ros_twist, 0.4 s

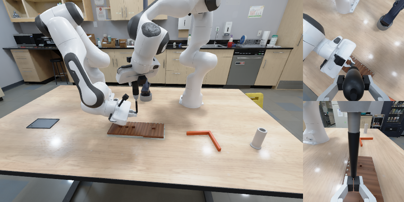R 389 -12 102, -9 97 -23, 100 9 0, 2. L 390 3 289, -42 -33 -85, -62 79 -1, 33. Camera 1050 144 532, -88 -8 -46, -9 100 -1

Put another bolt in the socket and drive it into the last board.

right_twist: {linear: {x: 0.000, y: 0.000, z: 0.000}, angular: {x: 0.00, y: 0.00, z: 0.00}}
right_gripper: {position: 0.000}
left_twist: {linear: {x: -0.006, y: 0.000, z: 0.000}, angular: {x: 0.02, y: 0.00, z: -0.14}}
left_gripper: {position: 0.001}
